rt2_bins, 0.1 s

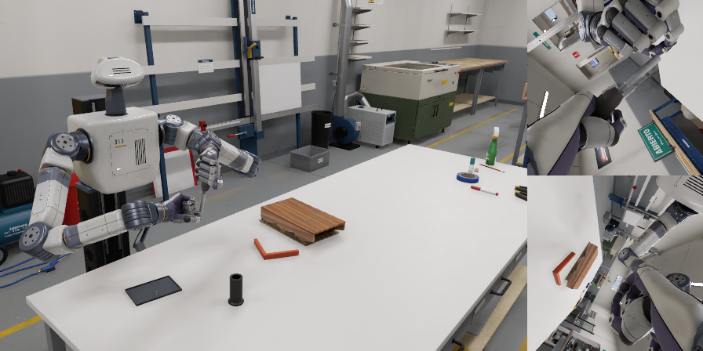R 564 -35 233, 58 78 -24, -80 59 0, 0, tips 17 41 105, 19 54 107, 7 44 66, -10 42 58, -22 41 53. L 639 -16 364, 98 0 -18, 1 100 5, 0, tips 35 -64 103, 20 -39 66, 5 -37 66, -9 -31 64, -21 -30 63. Base. Camera 1545 -863 815, -63 71 -33, 74 67 3

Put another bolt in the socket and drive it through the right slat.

0 128 128 128 128 128 128 255 128 128 128 128 128 128 128 128 128 128 128 128 128 128 128 128 128 128 128 128 128 255 128 128 128 128 128 128 128 128 128 128 128 128 128 128 128 128 128 128
